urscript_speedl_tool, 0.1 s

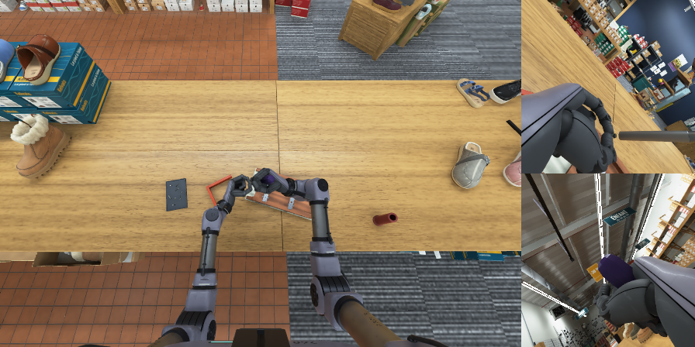R -34 569 166, -82 -20 -53, -39 -49 78, 0, tips 35 64 103, 21 39 66, 5 38 66, -11 33 62, -26 31 60. L -37 764 255, 93 13 34, 36 -18 -91, 0, tips 15 -41 108, 21 -51 109, 5 -43 67, -12 -41 60, -27 -39 55. Base. Head 0 69. Camera 1645, 0 93 36, 100 0 0

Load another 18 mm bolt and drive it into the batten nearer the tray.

speedl(in_tool([0.000, 0.000, 0.000, 0.00, 0.00, 0.00]), a=5) # right
rq_move(255) # right
set_thumb([0.000, 0.000, 0.000]) # right
set_index([0.000, 0.000, 0.000]) # right
set_middle([0.000, 0.000, 0.000]) # right
set_ring([0.000, 0.000, 0.000]) # right
set_little([0.000, 0.000, 0.000]) # right
speedl(in_tool([0.013, 0.004, 0.001, 0.00, 0.00, 0.00]), a=5) # left
rq_move(255) # left
set_thumb([0.000, 0.000, 0.000]) # left
set_index([0.000, 0.000, 0.000]) # left
set_middle([0.000, 0.000, 0.000]) # left
set_ring([0.000, 0.000, 0.000]) # left
set_little([0.000, 0.000, 0.000]) # left
set_base([0.000, 0.000, 0.00])
set_head([0.00, 0.00])
